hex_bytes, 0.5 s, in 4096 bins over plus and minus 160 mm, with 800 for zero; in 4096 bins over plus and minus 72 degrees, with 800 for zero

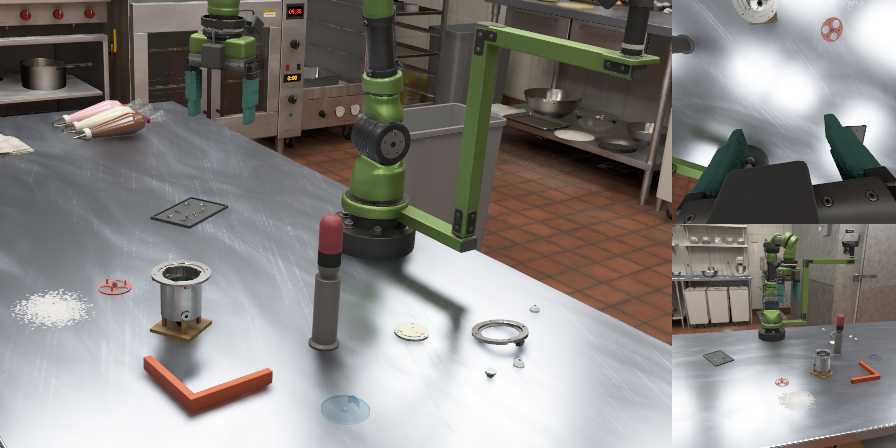R -165 351 1385, -1 100 0, -95 -1 30, 86. Camera 657, 2 36 93, 100 -6 0

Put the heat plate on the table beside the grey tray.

97A32E9B27F88034CB20B
